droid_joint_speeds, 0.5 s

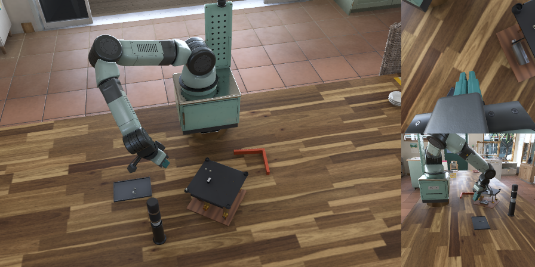R joints 80 68 59 112 -50 65 -122, 292 -220 115, -27 35 -89, 78 63 1, 6. Camera 1272 -223 1213, -71 11 -70, 18 98 -3

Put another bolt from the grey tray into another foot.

[0.00, 0.08, 0.21, 0.19, 0.66, -0.12, 0.49, 1.00]
